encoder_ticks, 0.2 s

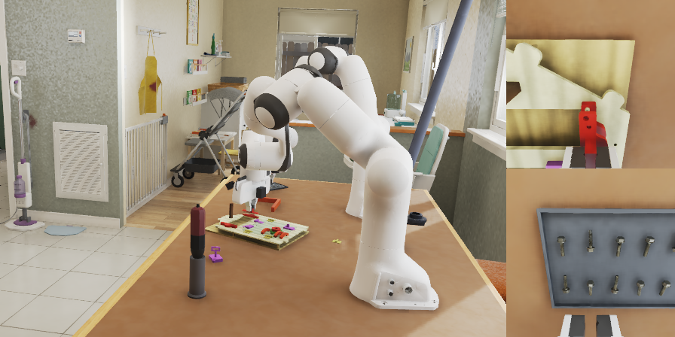R joints -20 23 -8 140 10 18 -173, 478 -591 46, 0 0 -100, -68 -74 0, 9. L joints 8 50 44 105 -47 46 53, 480 -111 58, -1 0 -100, -39 -92 0, 7. Camera 208 1623 590, 15 -96 -22, -99 -16 4
1823,2306,1962,3641,2157,2252,75,9,2135,2612,2547,3242,1515,2569,2655,7

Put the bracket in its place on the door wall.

1823,2306,1962,3641,2157,2252,75,9,2130,2618,2551,3244,1508,2569,2652,0
